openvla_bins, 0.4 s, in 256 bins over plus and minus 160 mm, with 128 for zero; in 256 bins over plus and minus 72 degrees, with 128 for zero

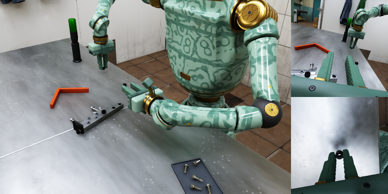R -204 -148 1380, 1 86 51, 80 -31 52, 16. L -57 -32 996, -60 -41 69, 80 -31 52, 26. Base. Camera 613, 0 -86 -51

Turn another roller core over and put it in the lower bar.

140 127 82 109 135 116 25 128 128 128 128 128 128 59 128 128 128
